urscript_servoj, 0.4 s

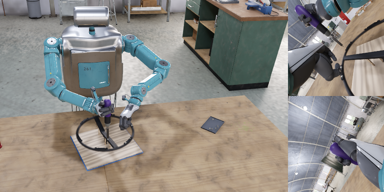R joints 75 4 -66 55 102 26 54, 748 52 342, 39 83 40, 90 -44 2, 0, tips 67 95 78, 21 30 77, 5 28 63. L joints 85 34 -81 83 54 -34 21, 684 97 146, 33 -13 -93, -74 58 -34, 3, tips 17 -34 107, 18 -61 107, 6 -43 74. Torso joints 238. Base. Camera 1867 -143 1093, -82 23 -52, 24 97 5
servoj([1.3101, 0.0767, -1.1442, 0.9598, 1.7868, 0.4534, 0.9480]) # right
rq_move(255) # right
set_thumb([0.067, 0.095, 0.078]) # right
set_index([0.021, 0.030, 0.077]) # right
set_middle([0.005, 0.028, 0.063]) # right
servoj([1.4892, 0.5876, -1.4169, 1.4405, 0.9493, -0.5992, 0.3736]) # left
rq_move(246) # left
set_thumb([0.017, -0.034, 0.107]) # left
set_index([0.018, -0.061, 0.107]) # left
set_middle([0.006, -0.043, 0.074]) # left
set_torso([0.238])
set_base([0.000, 0.000, 0.0000])

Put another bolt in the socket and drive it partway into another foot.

servoj([1.3487, -0.0045, -1.1922, 0.7039, 1.6185, 0.5109, 1.1748]) # right
set_thumb([0.064, 0.095, 0.080]) # right
set_index([0.022, 0.031, 0.066]) # right
set_middle([0.006, 0.033, 0.057]) # right
servoj([1.4981, 0.2475, -1.3937, 0.8918, 0.9164, -0.4924, 0.3094]) # left
rq_move(245) # left
set_thumb([0.018, -0.033, 0.107]) # left
set_middle([0.006, -0.043, 0.073]) # left
